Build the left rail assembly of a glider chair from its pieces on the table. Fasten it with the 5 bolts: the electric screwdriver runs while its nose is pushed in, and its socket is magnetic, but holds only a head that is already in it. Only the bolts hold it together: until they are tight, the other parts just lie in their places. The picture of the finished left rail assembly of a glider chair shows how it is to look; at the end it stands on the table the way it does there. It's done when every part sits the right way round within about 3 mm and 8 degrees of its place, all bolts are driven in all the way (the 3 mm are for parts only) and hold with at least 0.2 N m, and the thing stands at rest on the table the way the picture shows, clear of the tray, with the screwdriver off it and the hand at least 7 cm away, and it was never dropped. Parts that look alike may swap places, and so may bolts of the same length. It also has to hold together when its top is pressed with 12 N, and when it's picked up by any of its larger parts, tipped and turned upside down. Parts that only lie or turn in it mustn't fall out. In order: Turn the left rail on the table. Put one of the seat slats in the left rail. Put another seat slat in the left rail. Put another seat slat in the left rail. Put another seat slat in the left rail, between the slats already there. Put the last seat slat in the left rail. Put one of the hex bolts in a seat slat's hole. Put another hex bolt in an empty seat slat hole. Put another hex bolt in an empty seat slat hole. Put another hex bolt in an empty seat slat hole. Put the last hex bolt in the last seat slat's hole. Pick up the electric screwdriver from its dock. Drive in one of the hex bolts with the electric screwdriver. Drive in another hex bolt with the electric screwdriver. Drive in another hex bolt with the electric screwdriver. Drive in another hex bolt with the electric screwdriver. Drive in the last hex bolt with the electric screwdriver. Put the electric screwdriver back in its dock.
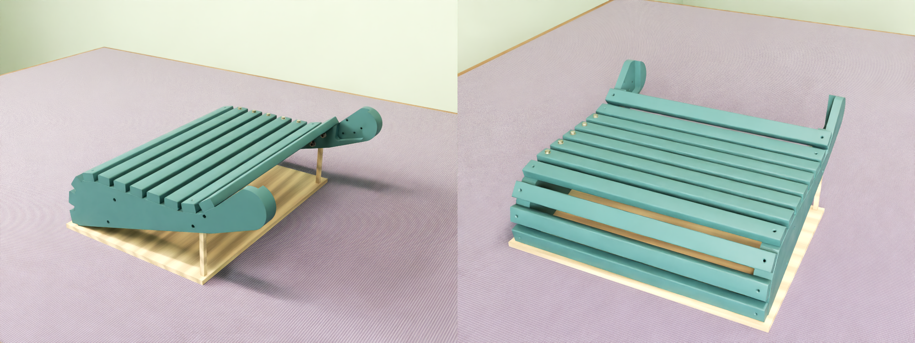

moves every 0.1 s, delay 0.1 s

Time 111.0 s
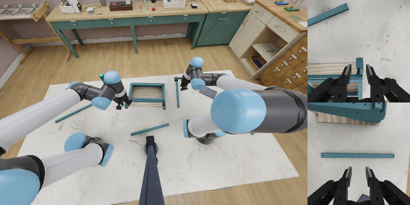C560 R558684391492599511510490599034 L446672345501600502400501508036

R497511502494541502500 L505477515518528491500
R497512502495542501500 L506482519523534491500
R497511502495542500500 L507483521526534492500
R497511502495543499500 L508483522529533494500
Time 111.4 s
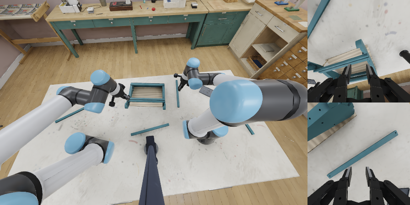C560 R557689392495600506567499574034 L448661352520595526414505550036

R496511502496542499500 L508483522531531497500
R497511501497541499500 L507484522533530500500
R498511500497539499500 L507484522535528501500
R498513500498530499500 L507483522536525503500
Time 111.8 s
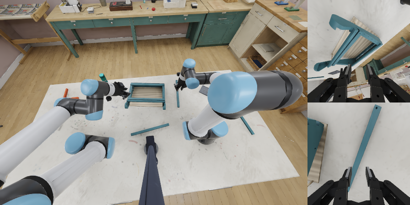C560 R556694392499600502598501520034 L452653362541575552446475580036

R498515500499520499500 L507483522537523505500
R498516500499511499500 L506483522539521507500
R499514501 L506483521540517508500
R500510501 L506483520541514508500
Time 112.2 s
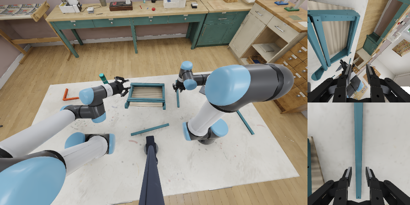C560 R555700392501600500600499493034 L455645371555545570477428565036

L506483518539511508500
R500500500 L505486516535508508500
L505489513529505506500
L505493511523503504500
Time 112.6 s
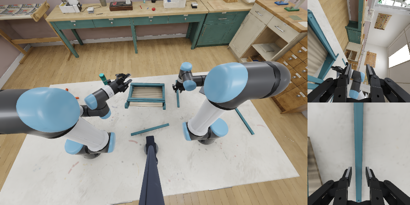C560 R555702393501600500600499494034 L457638378562514577496402521036

L504496508517502503500
L502498504510501501500
hold
hold
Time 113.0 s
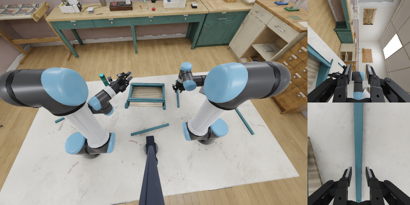C560 R555702393501600500600499494034 L458636381563501578501400500036

hold
L500500501
hold
hold
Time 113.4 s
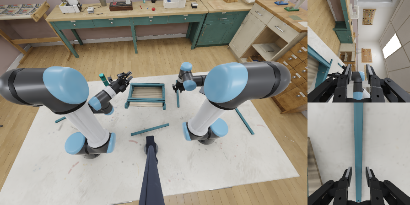C560 R555702393501600500600499494034 L458636381563500578500400500036

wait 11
R500502500
R500506500501500501500
R500509500
R500510500
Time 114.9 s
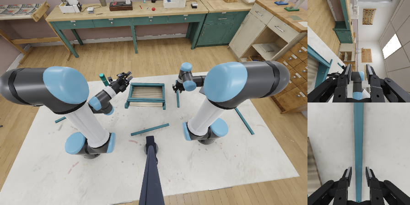C560 R555703393500600501600500494034 L458636381563500578500400500036

R500509500
R500507500
R500505500
hold
